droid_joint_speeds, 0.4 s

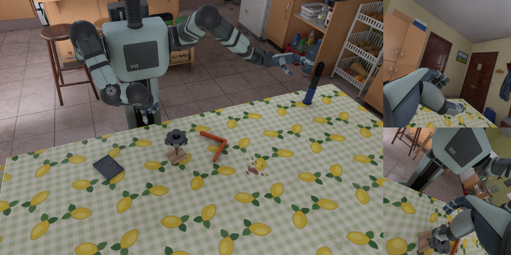R joints 130 -1 11 77 -67 -72 -76, 429 -46 224, -2 1 -100, -85 53 2, 45, tips 12 10 105, 20 67 105, 6 67 105, -8 34 55. L joints 129 -3 -55 124 5 72 112, 474 547 337, 98 9 -20, 2 -93 -37, 57, tips 13 -5 105, 17 -74 106, 3 -74 105, -10 -75 102. Torso joints 673. Base. Camera 1212 -162 882, -69 25 -68, 34 94 1

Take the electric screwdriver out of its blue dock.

[0.01, -0.02, -0.01, 0.01, 0.00, 0.02, -0.01, 0.45, 0.000, 0.000, 0.000, 0.000, 0.000, 0.000, 0.000, 0.000, 0.000, 0.000, 0.000, 0.000, -0.04, 0.28, 0.30, -0.09, 0.97, -0.08, 0.76, 0.29, 0.000, 0.000, 0.000, 0.000, 0.000, 0.000, 0.000, 0.000, 0.000, 0.000, 0.003, 0.000, 0.003, 0.000, 0.000, 0.000]
